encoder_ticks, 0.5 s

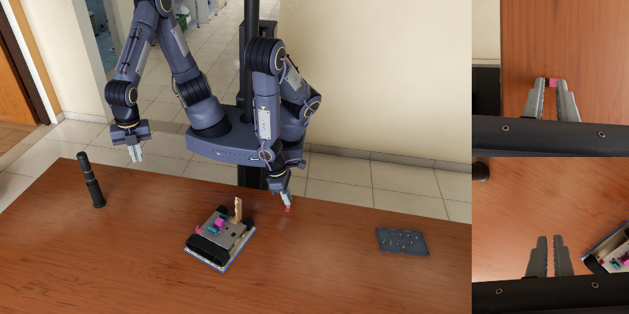R joints -30 18 -38 107 -11 57 148, 413 -271 253, 0 0 -100, -52 86 0, 7. L joints -38 56 -27 137 -82 16 8, 280 204 43, 3 34 -94, 100 -6 1, 14. Torso joints 536. Base. Camera 1143 244 915, -76 -20 -62, -24 97 -1
1712,2248,1615,3265,1923,2695,3731,7,1619,2684,1737,3612,1120,2227,2143,14,536,0,0,2048

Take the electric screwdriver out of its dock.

1711,2248,1615,3264,1922,2696,3731,9,1584,2751,1694,3600,1024,2164,2264,14,535,0,0,2048
